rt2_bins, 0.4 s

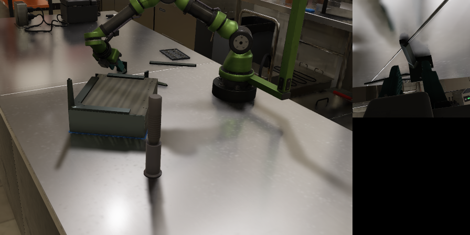R 337 -347 44, -60 -41 -69, 57 -82 0, 32. Camera 977 1098 604, -49 -75 -44, -85 52 5

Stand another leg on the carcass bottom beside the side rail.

0 123 124 120 128 128 128 169
